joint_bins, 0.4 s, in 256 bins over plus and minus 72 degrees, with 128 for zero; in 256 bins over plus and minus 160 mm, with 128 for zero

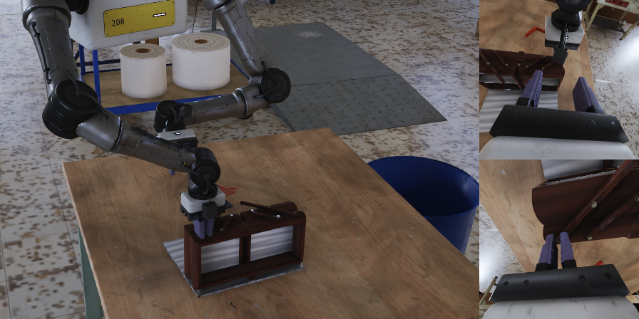R joints 63 19 -105 78 68 -63 76, 499 -72 182, 0 0 -100, 15 99 0, 10. L joints 28 22 -96 115 -43 -81 -94, 341 -25 274, 90 -26 -36, -27 -96 0, 54. Torso joints 583. Base. Camera 1778 -906 1174, -71 52 -46, 58 81 2

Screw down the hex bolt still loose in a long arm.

134 127 118 129 134 134 39 27 128 128 128 128 128 128 128 147 128 128 128 128
